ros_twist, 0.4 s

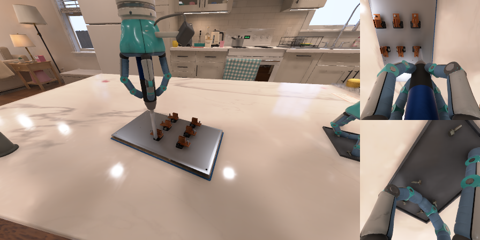R 491 -493 3, -1 0 -100, 57 82 -1, 0, tips 0 -5 110, 90 0 114, 0 6 110, -88 0 115. L 421 98 161, 0 0 -100, -91 -40 0, 24, tips 0 19 122, 17 0 122, 0 -18 121, -19 0 122. Base. Camera 165 8 262, 83 7 -56, 8 -100 0

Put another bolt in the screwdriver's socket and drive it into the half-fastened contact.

right_twist: {linear: {x: -0.001, y: 0.000, z: 0.015}, angular: {x: 0.00, y: 0.00, z: 0.00}}
right_gripper: {position: 0.000}
right_thumb: {thumb_x: 0.000, thumb_y: 0.000, thumb_z: 0.000}
right_index: {index_x: -0.006, index_y: 0.000, index_z: 0.004}
right_middle: {middle_x: 0.000, middle_y: 0.000, middle_z: 0.000}
right_ring: {ring_x: 0.015, ring_y: 0.000, ring_z: 0.007}
left_twist: {linear: {x: 0.000, y: 0.000, z: 0.000}, angular: {x: 0.00, y: 0.00, z: 0.00}}
left_gripper: {position: 0.009}
left_thumb: {thumb_x: 0.000, thumb_y: 0.000, thumb_z: 0.000}
left_index: {index_x: 0.000, index_y: 0.000, index_z: 0.000}
left_middle: {middle_x: 0.000, middle_y: 0.000, middle_z: 0.000}
left_ring: {ring_x: 0.000, ring_y: 0.000, ring_z: 0.000}
cmd_vel: {linear: {x: 0.000, y: 0.000}, angular: {z: 0.000}}
